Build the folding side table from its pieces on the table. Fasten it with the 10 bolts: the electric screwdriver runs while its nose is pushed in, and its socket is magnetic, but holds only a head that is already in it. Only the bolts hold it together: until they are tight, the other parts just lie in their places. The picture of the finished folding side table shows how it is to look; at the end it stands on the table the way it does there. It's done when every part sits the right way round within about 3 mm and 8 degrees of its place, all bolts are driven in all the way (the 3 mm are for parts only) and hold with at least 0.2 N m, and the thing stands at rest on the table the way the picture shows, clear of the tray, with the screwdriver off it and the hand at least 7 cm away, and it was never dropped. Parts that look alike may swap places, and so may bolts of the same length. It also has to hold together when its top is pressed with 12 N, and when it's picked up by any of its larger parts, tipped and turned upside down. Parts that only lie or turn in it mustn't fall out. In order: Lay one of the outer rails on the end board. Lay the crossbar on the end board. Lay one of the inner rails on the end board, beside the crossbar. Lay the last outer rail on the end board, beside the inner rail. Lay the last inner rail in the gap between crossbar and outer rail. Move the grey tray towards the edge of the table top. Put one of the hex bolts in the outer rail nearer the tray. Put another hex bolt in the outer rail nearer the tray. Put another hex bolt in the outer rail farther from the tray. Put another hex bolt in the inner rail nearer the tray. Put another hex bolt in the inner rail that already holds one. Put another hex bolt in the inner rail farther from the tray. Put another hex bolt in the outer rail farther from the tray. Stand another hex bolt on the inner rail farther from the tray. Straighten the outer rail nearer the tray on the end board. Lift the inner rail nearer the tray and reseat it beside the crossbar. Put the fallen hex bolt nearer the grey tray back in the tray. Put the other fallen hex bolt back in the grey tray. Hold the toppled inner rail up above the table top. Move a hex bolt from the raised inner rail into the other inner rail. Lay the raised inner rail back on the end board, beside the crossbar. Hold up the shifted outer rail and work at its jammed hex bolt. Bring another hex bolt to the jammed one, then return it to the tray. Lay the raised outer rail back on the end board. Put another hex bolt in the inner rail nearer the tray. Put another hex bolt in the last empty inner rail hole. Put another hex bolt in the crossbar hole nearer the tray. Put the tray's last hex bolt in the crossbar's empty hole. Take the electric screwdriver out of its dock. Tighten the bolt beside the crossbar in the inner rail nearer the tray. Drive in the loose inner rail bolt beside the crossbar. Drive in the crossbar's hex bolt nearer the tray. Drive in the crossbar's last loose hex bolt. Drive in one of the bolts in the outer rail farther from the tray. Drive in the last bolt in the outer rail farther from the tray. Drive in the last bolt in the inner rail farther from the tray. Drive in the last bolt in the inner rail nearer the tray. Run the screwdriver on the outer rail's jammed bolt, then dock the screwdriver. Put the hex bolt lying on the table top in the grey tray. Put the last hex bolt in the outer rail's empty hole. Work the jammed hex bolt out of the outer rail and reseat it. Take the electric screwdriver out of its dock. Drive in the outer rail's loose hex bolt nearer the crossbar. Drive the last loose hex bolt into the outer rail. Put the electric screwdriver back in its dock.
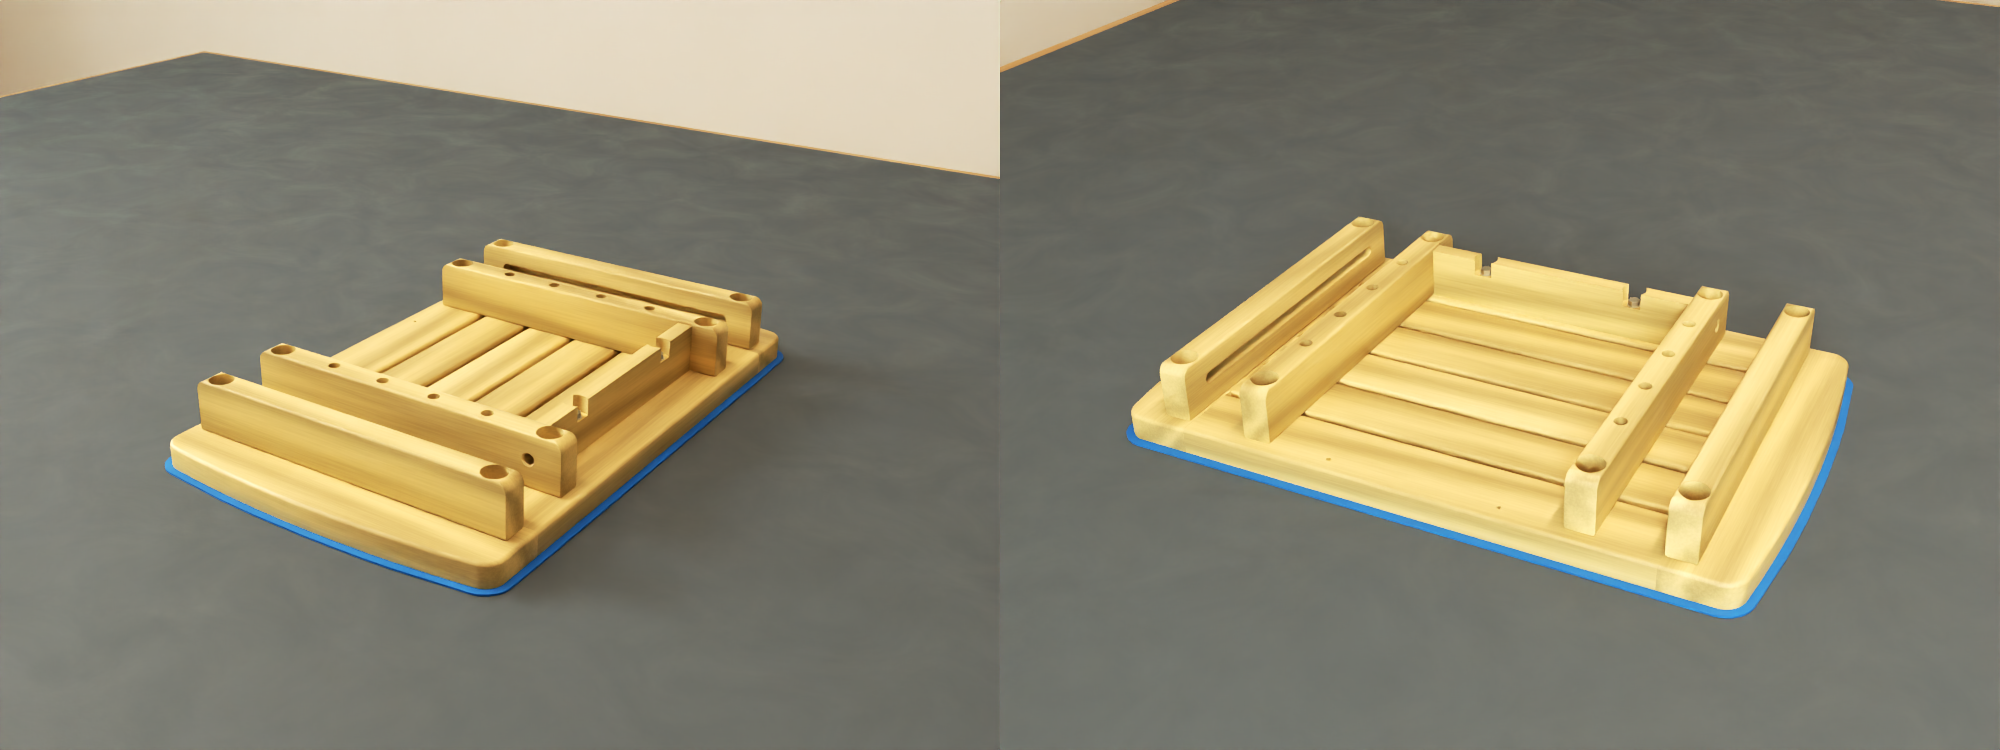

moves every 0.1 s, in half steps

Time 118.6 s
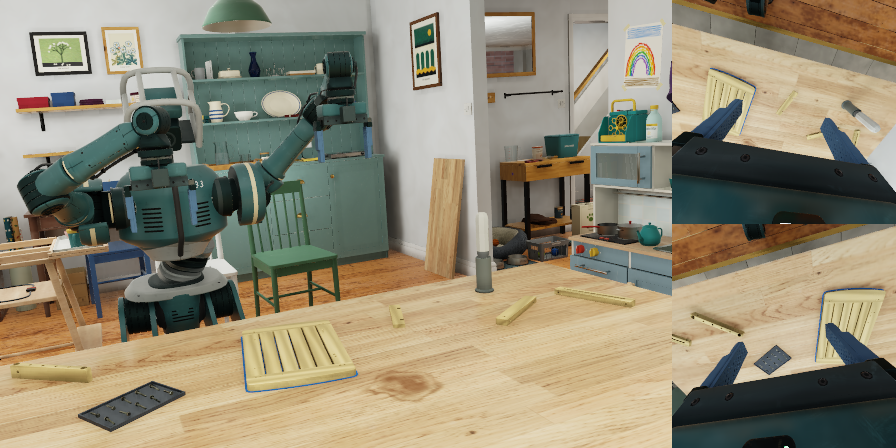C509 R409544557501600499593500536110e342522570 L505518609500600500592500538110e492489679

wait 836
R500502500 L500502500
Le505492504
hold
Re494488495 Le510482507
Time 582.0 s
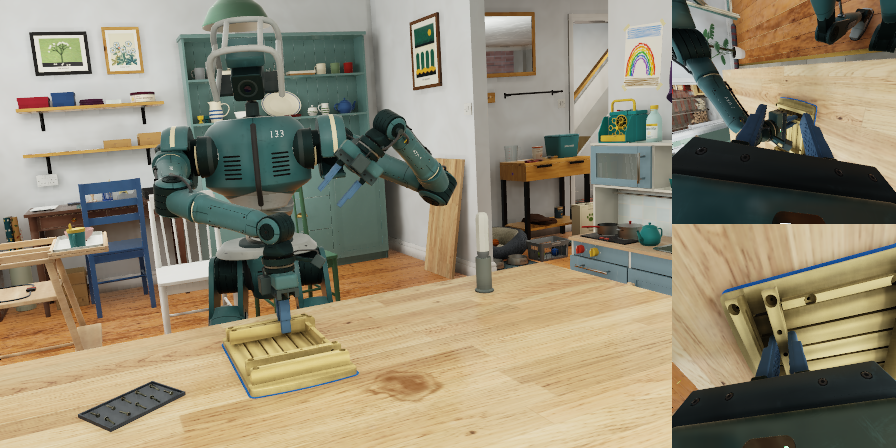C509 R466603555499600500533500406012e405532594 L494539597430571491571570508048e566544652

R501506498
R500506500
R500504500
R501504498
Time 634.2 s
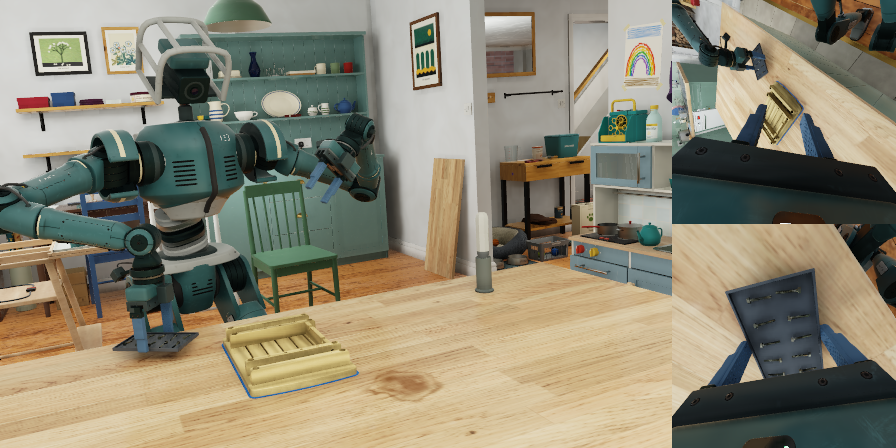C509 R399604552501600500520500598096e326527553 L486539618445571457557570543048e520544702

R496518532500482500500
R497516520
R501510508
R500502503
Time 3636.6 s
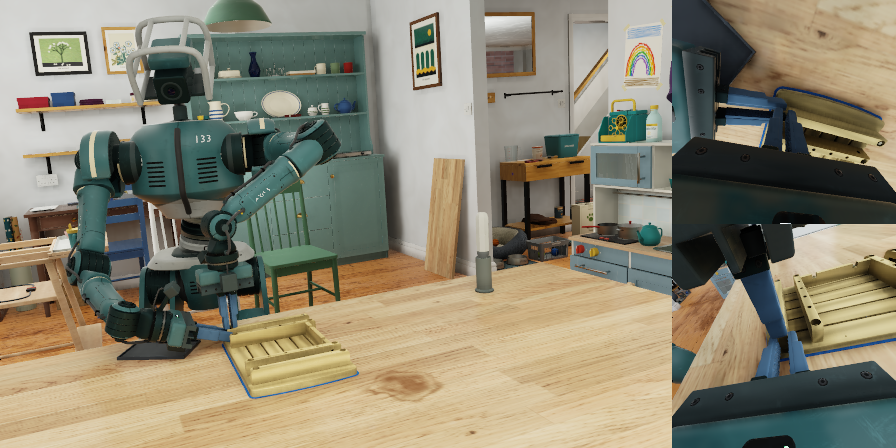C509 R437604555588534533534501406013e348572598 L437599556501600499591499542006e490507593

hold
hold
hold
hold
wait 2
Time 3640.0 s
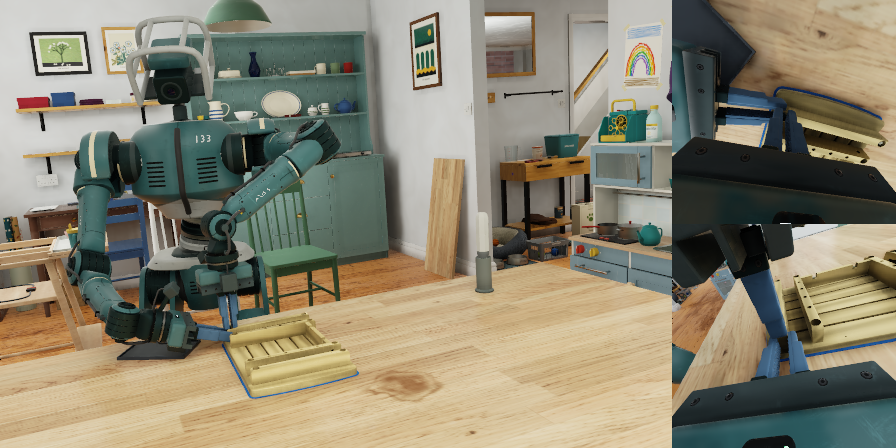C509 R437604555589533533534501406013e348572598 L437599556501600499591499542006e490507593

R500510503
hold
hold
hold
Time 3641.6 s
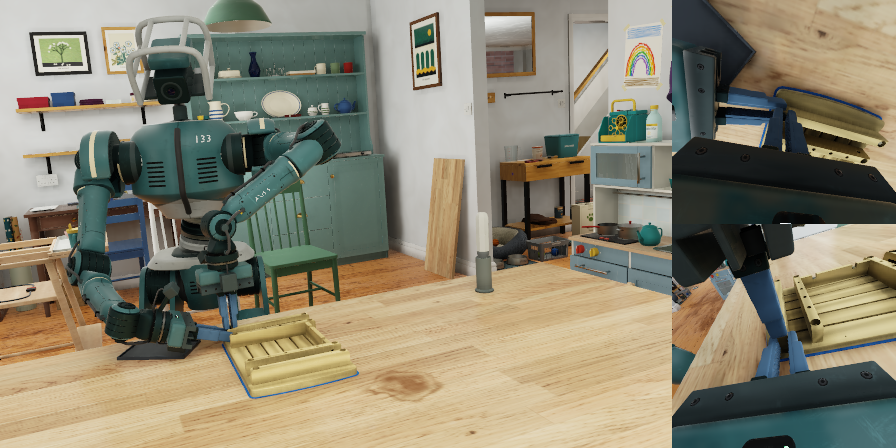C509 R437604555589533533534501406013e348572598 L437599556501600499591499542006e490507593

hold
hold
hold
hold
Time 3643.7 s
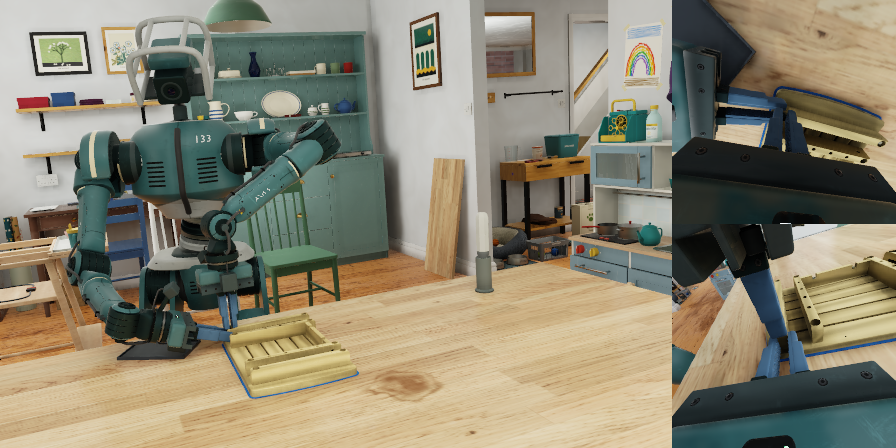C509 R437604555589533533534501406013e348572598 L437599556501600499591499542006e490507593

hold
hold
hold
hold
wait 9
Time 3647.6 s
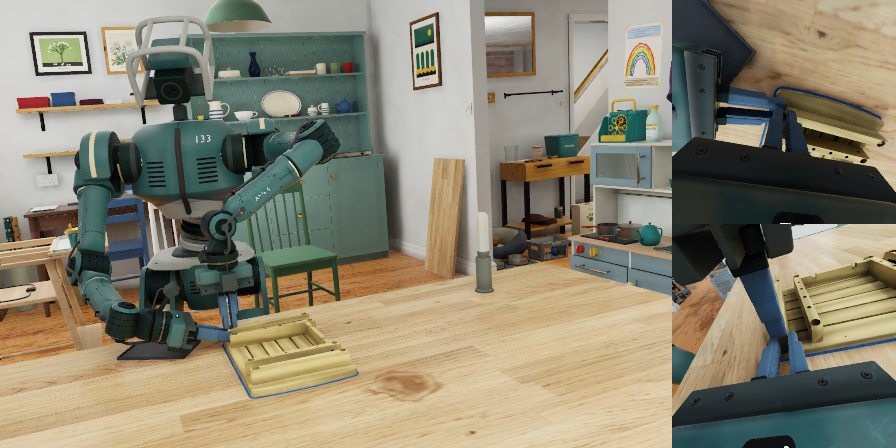C509 R437604555589533533534501406013e348572598 L437599556501600499591499542006e490507593

hold
hold
hold
hold
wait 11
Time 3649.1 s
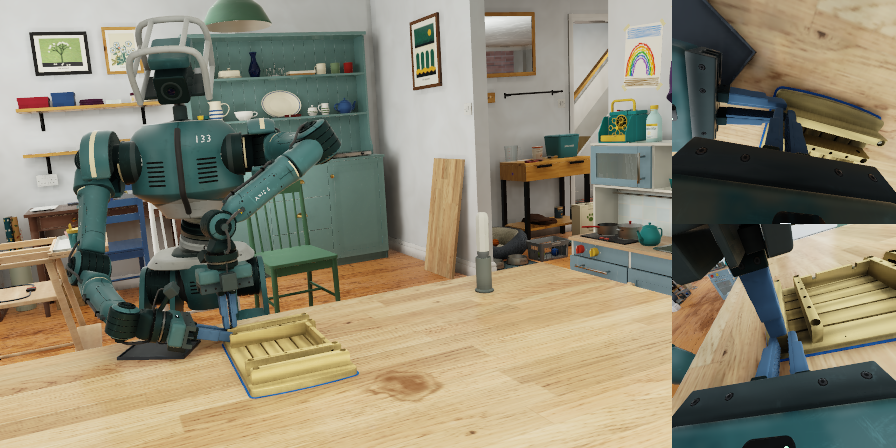C509 R437604555589533533534501406013e348572598 L437598556501600499591499542005e490507593

L500496500
hold
hold
hold
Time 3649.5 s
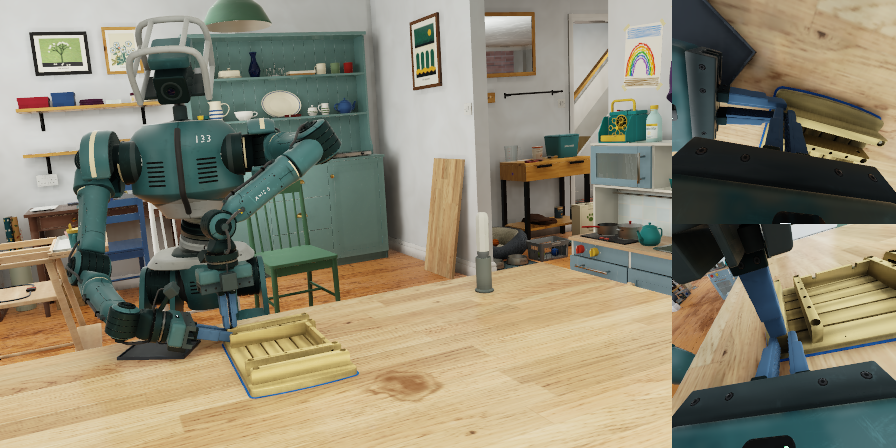C509 R437604555589533533534501406013e348572598 L437598556501600499591499542004e491507593

hold
hold
hold
hold
hold
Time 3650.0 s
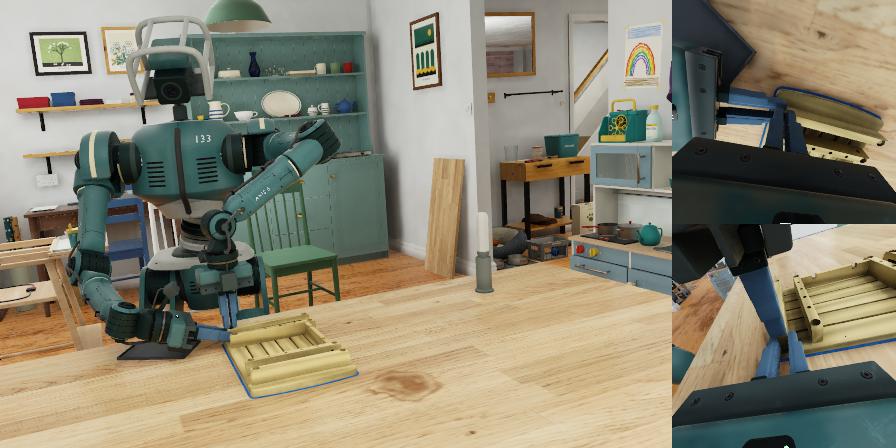C509 R437604555589533533534501406013e348572598 L437598556501600499591499542004e491507593

hold
hold
hold
hold
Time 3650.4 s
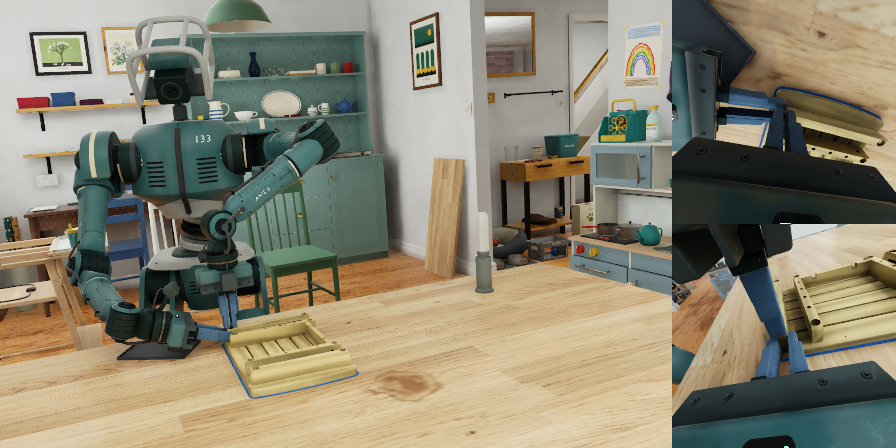C509 R437604555589533533534501406013e348572598 L437598556501600499591499542004e491507593

hold
hold
hold
hold
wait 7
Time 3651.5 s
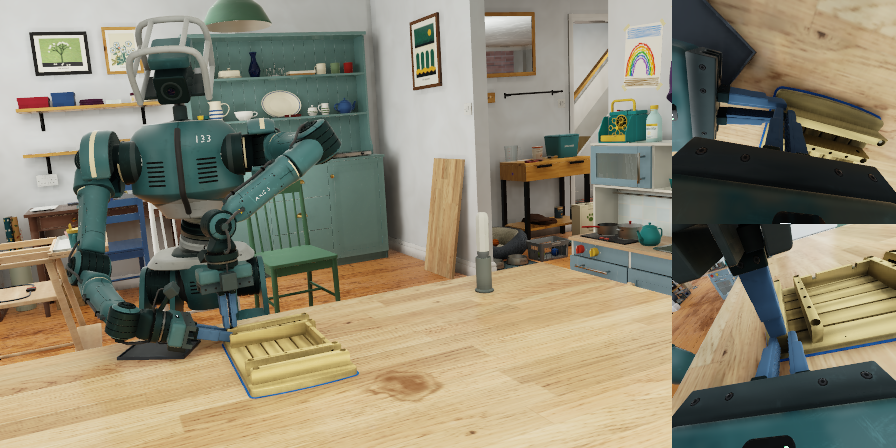C509 R437604555589533533534501406013e348572598 L437598556501600499591499542004e491507593

hold
hold
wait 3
R499512502499498504500 L498496499
hold
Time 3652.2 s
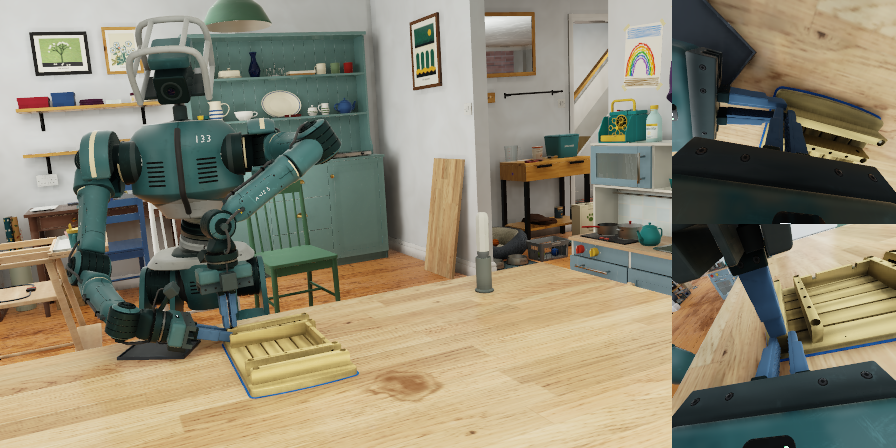C509 R437604555589533533534501406013e348572598 L437598556501600499591499542004e490507593

hold
L500494497
hold
R499512502499500504500
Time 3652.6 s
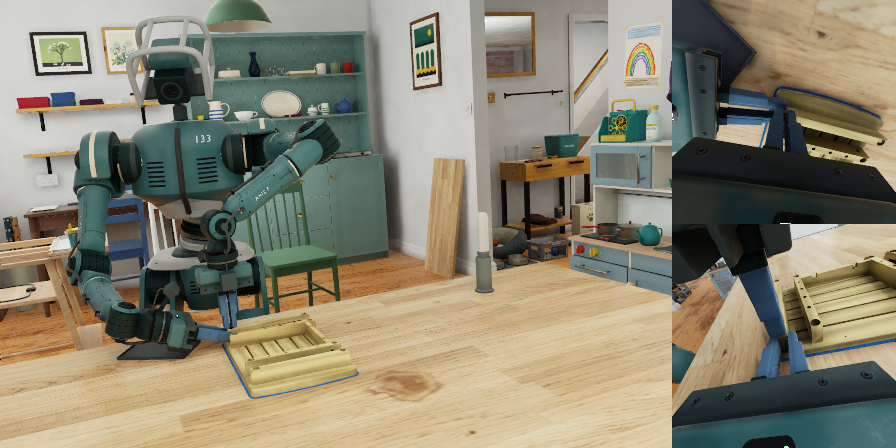C509 R437604555588533533535501406013e348572598 L437598556501600500591499542004e490507593

hold
hold
hold
hold
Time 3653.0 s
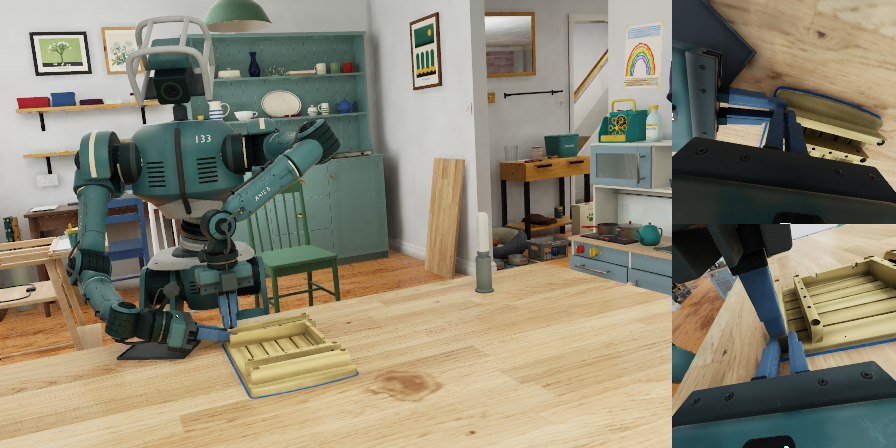C509 R437604555588533533534501406013e348572598 L437598556501600500591499542004e490507593

hold
hold
hold
hold
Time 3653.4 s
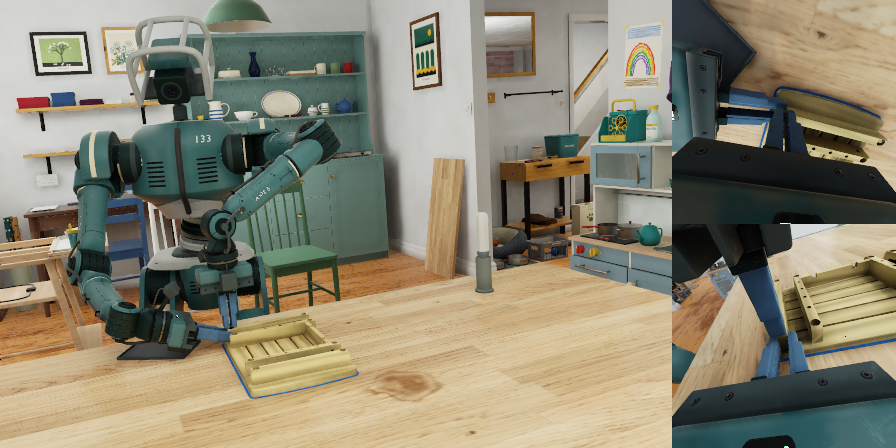C509 R437604555588533533534501406013e348572598 L437598556501600500591499542004e490507593

hold
hold
hold
hold
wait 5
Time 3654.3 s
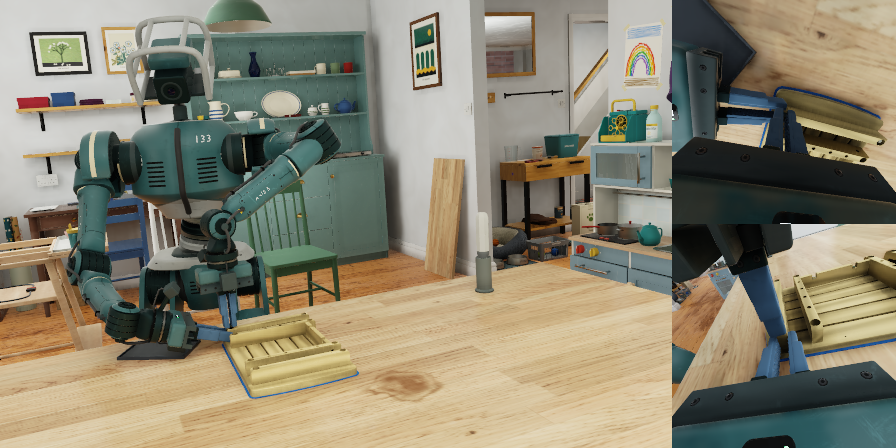C509 R437604555588533533534501406013e348572598 L437598556501600500591499542004e490507593

hold
hold
hold
hold
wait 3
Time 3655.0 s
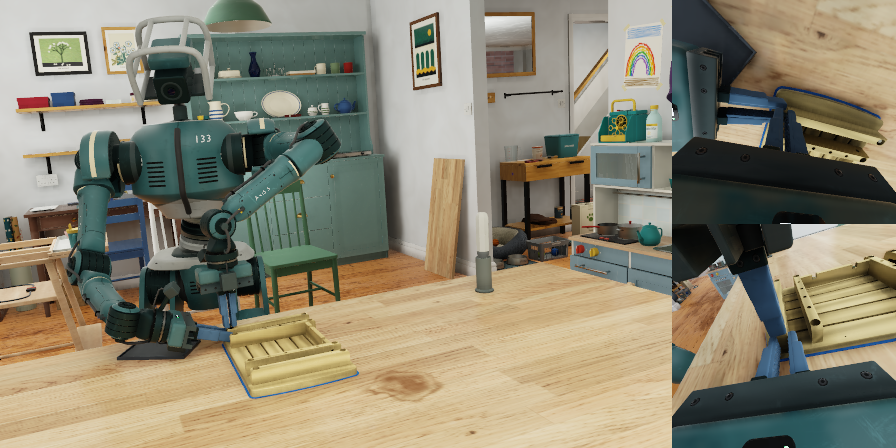C509 R437604555588533533534501406013e348572598 L437598556501600500591499542004e490507593

hold
hold
hold
hold
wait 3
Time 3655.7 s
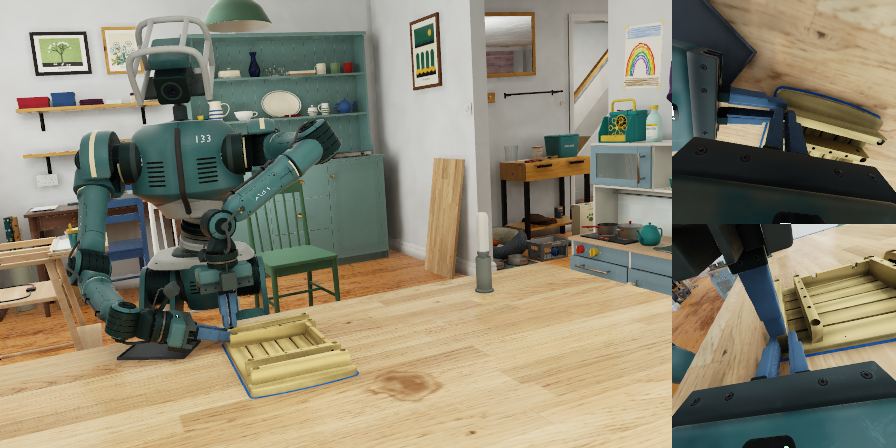C509 R437604555588533533534501406013e348572598 L437598556501600500591499542004e490507593

hold
hold
hold
hold
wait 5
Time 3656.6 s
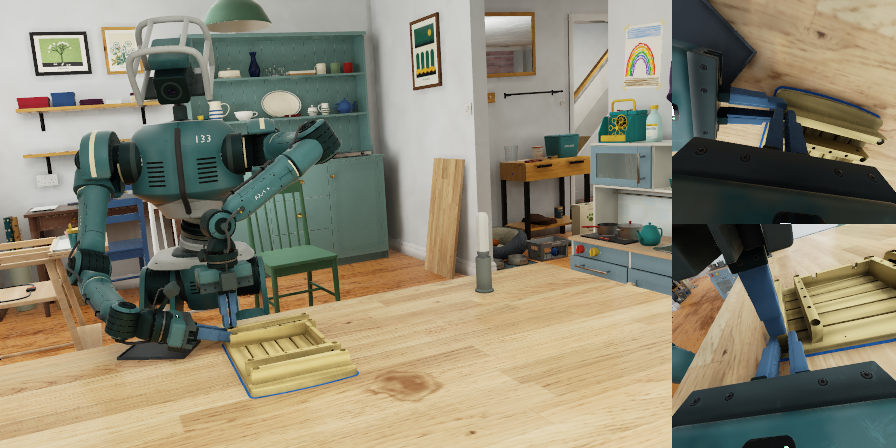C509 R437604555588533533534501406013e348572598 L437598556501600500591499542004e490507593

hold
hold
hold
hold
hold
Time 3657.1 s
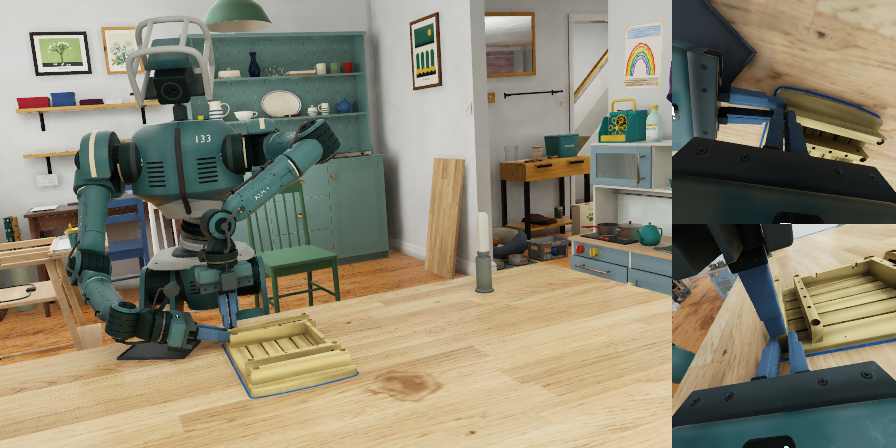C509 R437604555588533533534501406013e348572598 L437598556501600500591499542004e490507593

hold
hold
L500498500
hold
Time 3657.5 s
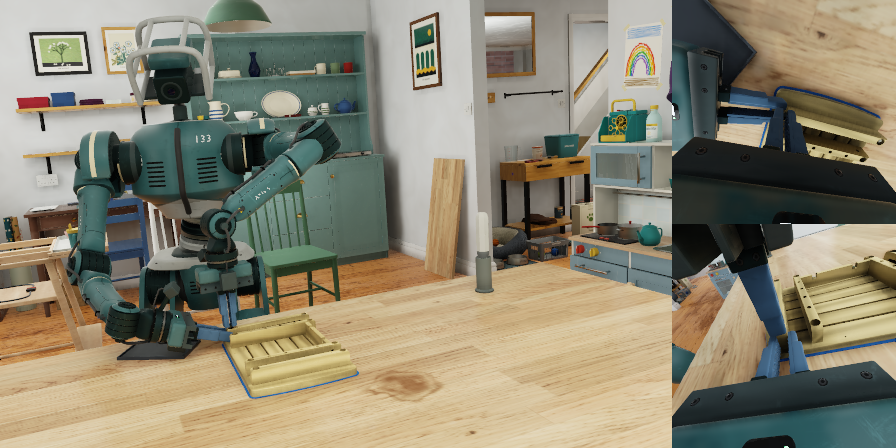C509 R437604555588533533534501406013e348572598 L437598556501600499591499542004e491507593

hold
hold
hold
hold
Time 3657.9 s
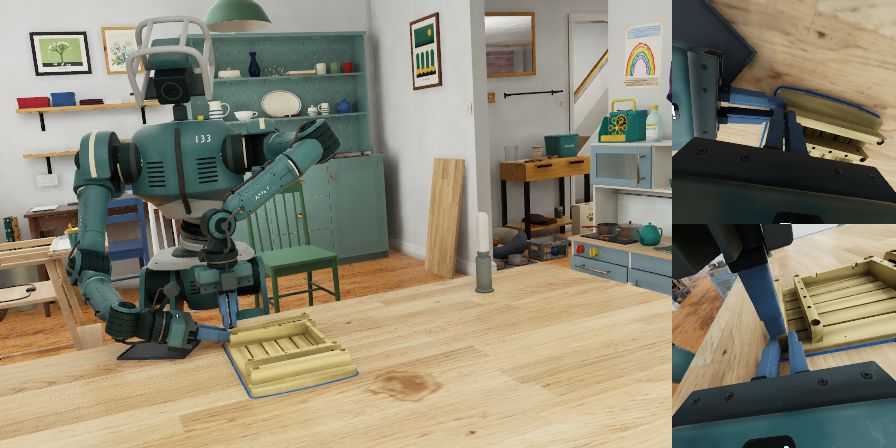C509 R437604555588533533534501406013e348572598 L437598556501600499591499542004e491507593

hold
hold
hold
hold
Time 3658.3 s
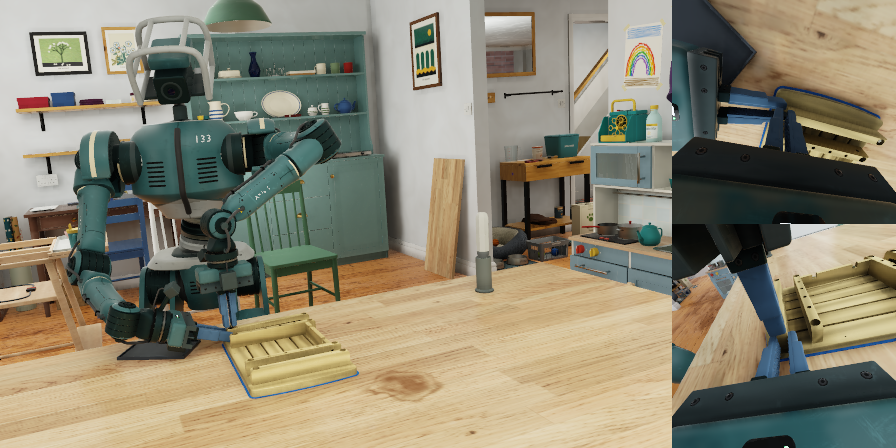C509 R437604555588533533534501406013e348572598 L437598556501600499591499542004e491507593

hold
hold
hold
hold
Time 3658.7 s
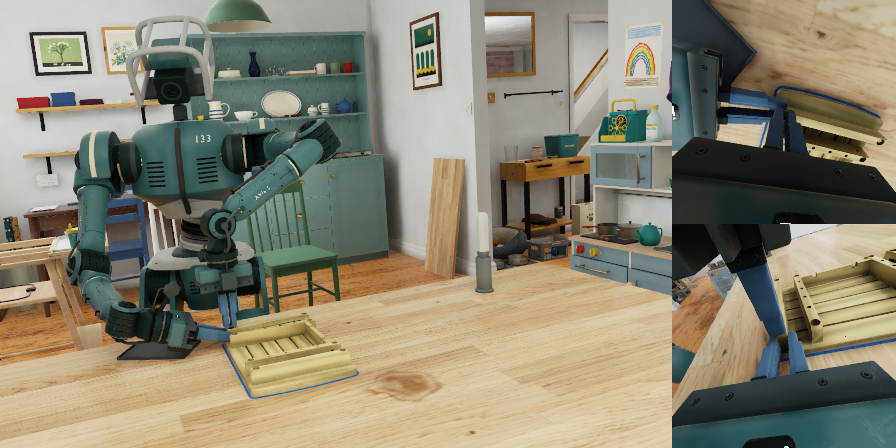C509 R437604555588533533534501406013e348572598 L437598556501600499591499542004e491507593

hold
hold
hold
hold
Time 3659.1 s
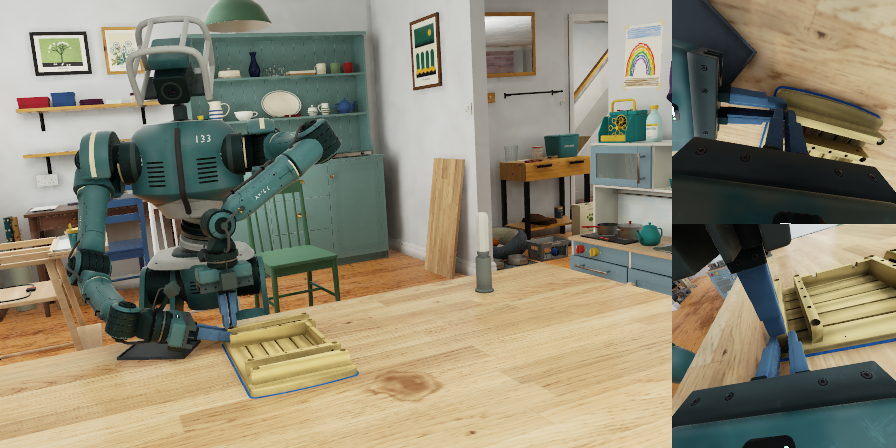C509 R437604555588533533534501406013e348572598 L437598556501600499591499542004e491507593

hold
hold
hold
hold
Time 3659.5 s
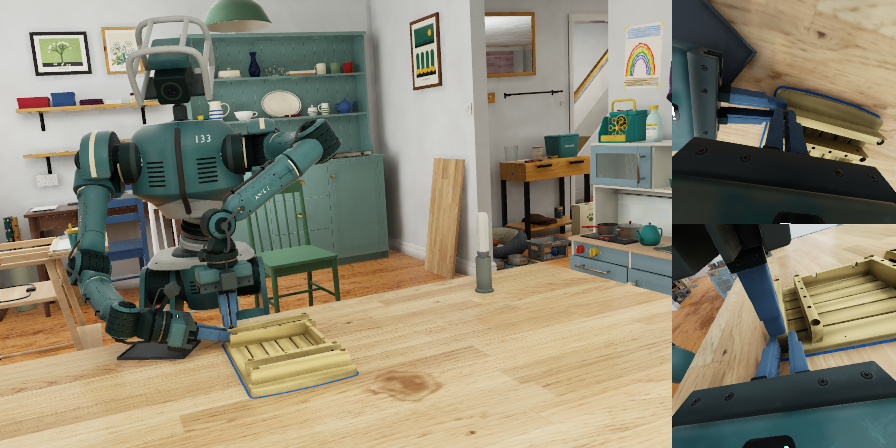C509 R437604555588533533534501406013e348572598 L437598556501600499591499542004e491507593

hold
hold
hold
hold
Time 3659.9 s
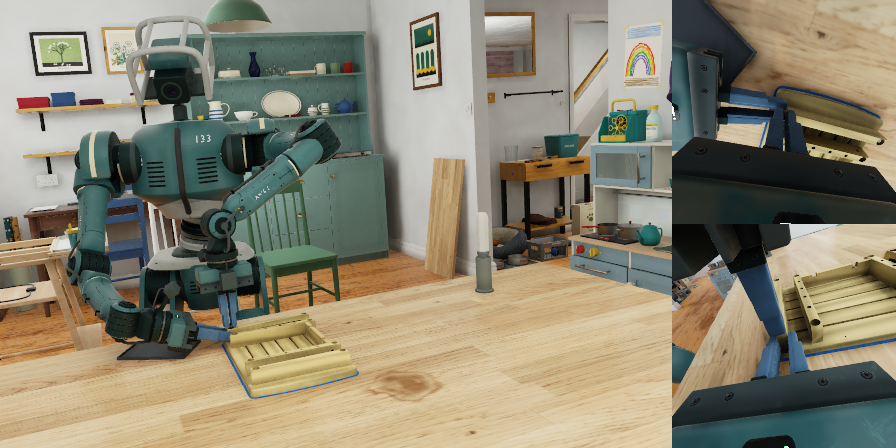C509 R437604555588533533534501406013e348572598 L437598556501600499591499542004e491507593

hold
hold
hold
hold
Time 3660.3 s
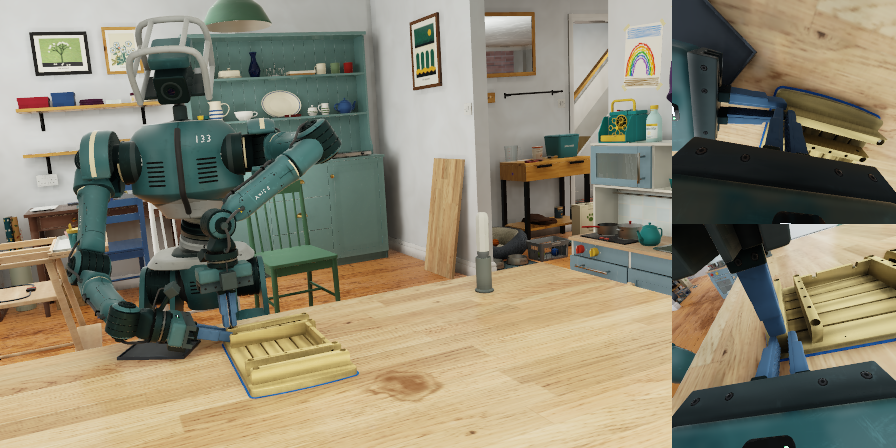C509 R437604555588533533534501406013e348572598 L437598556501600499591499542004e491507593

hold
hold
hold
hold
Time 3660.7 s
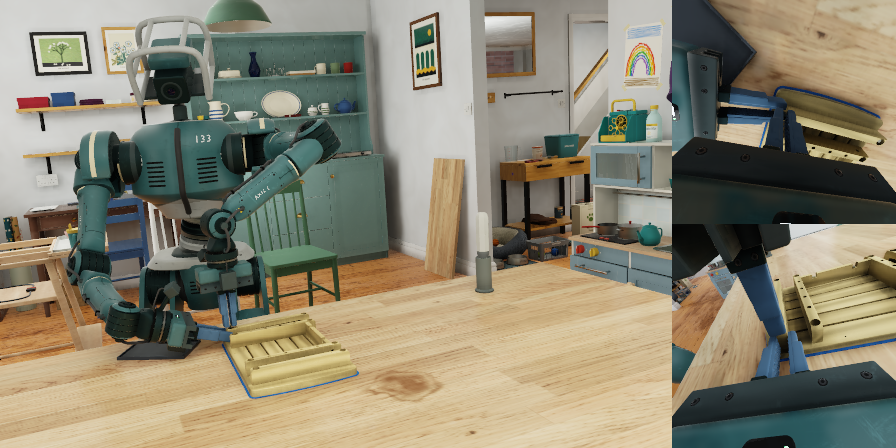C509 R437604555588533533534501406013e348572598 L437598556501600499591499542004e491507593

hold
hold
hold
hold
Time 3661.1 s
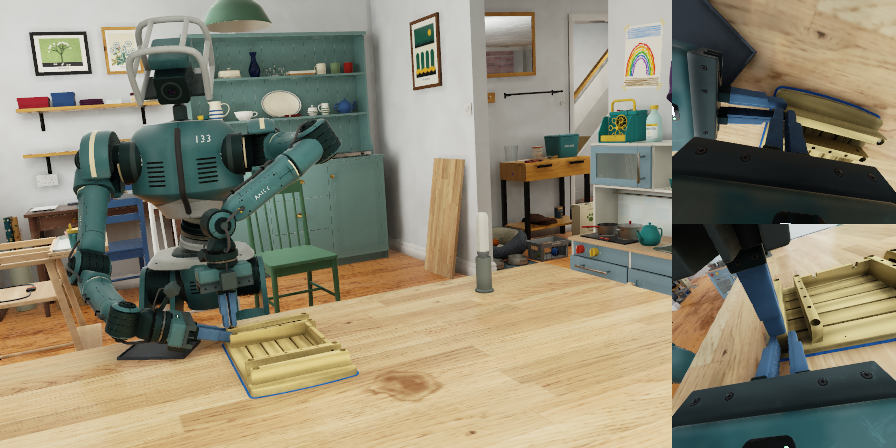C509 R437604555588533533534501406013e348572598 L437598556501600499591499542004e491507593

hold
hold
hold
hold
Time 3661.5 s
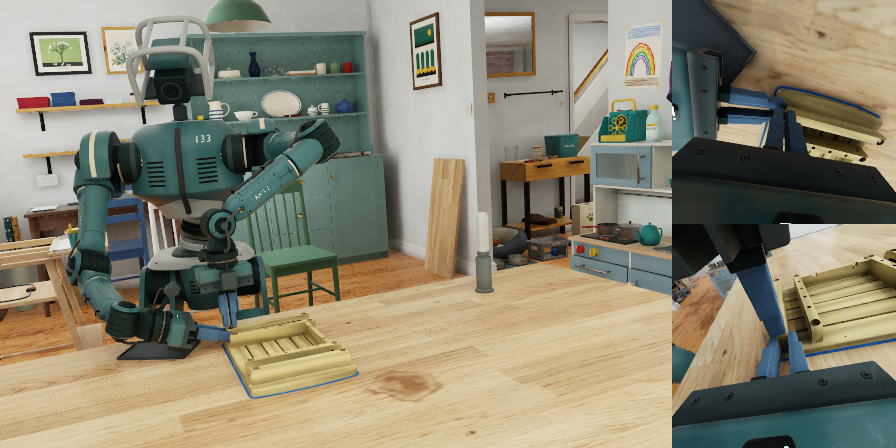C509 R437604555588533533534501406013e348572598 L437598556501600499591499542004e491507593

hold
hold
hold
hold
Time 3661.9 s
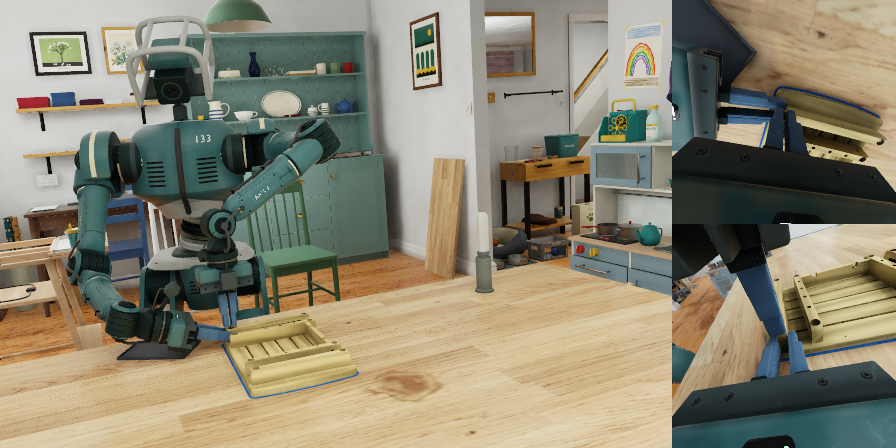C509 R437604555588533533534501406013e348572598 L437598556501600499591499542004e491507593

hold
hold
hold
hold
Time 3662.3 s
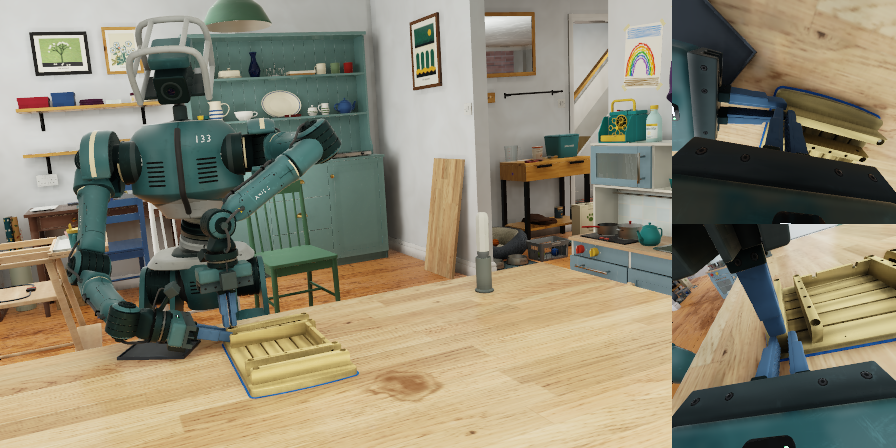C509 R437604555588533533534501406013e348572598 L437598556501600499591499542004e491507593

hold
hold
hold
hold
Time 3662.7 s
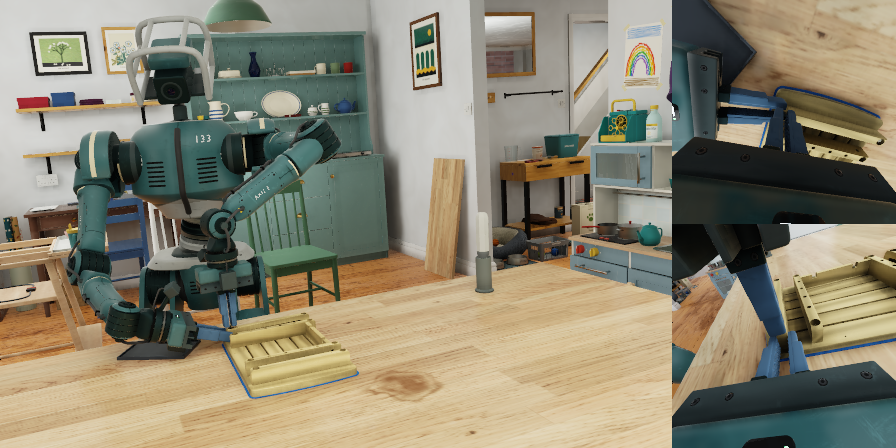C509 R437604555588533533534501406013e348572598 L437598556501600499591499542004e491507593

hold
hold
hold
hold
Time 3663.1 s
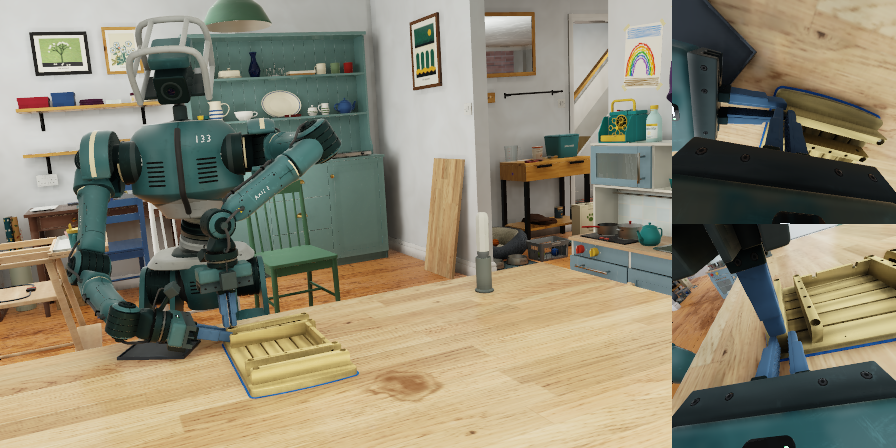C509 R437604555588533533534501406013e348572598 L437598556501600499591499542004e491507593

L500496500
hold
L498494499
hold
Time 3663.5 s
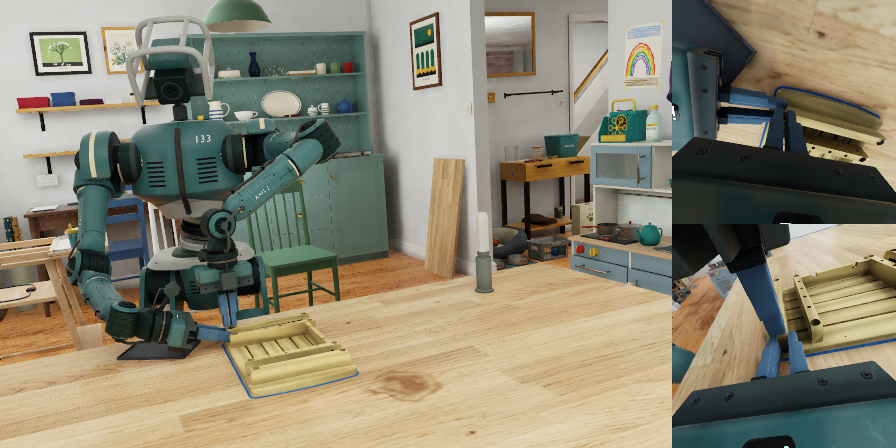C509 R437604555588533533534501406013e348572598 L437598556501600499591499542004e491507593

hold
hold
hold
hold
hold
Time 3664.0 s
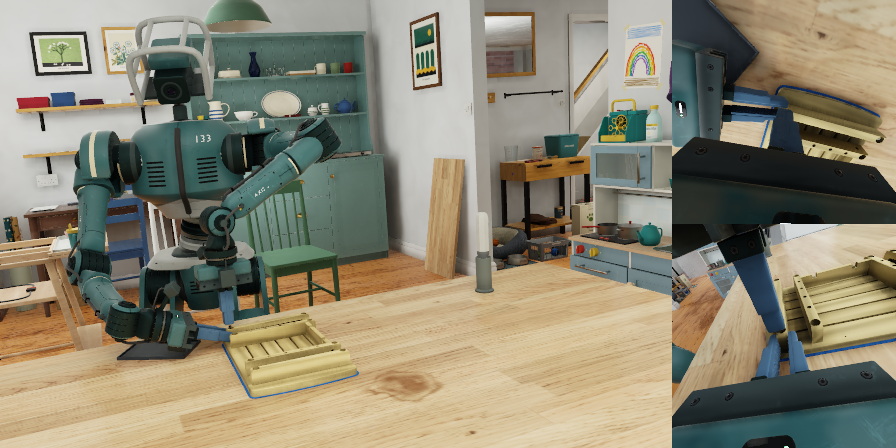C509 R437604555588534533534501406013e348572598 L437596556501600499591500542000e491506593

hold
hold
hold
hold
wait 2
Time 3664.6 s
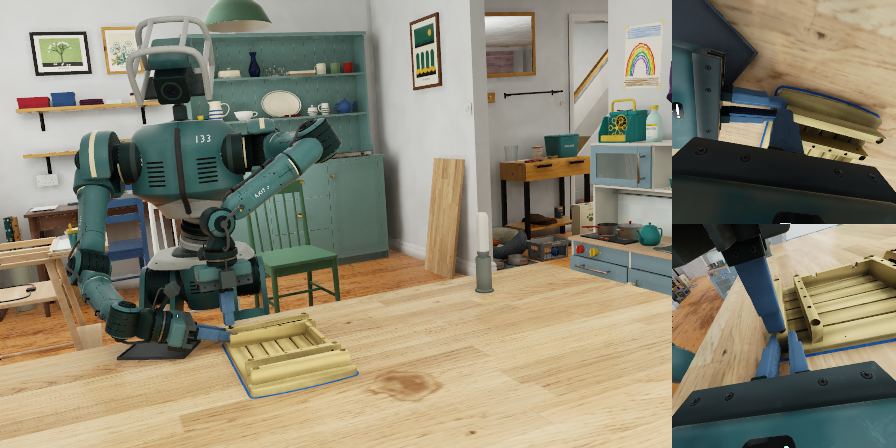C509 R437604555588534533534501406013e348572598 L437597556501600499591499542000e491506593

hold
hold
hold
hold
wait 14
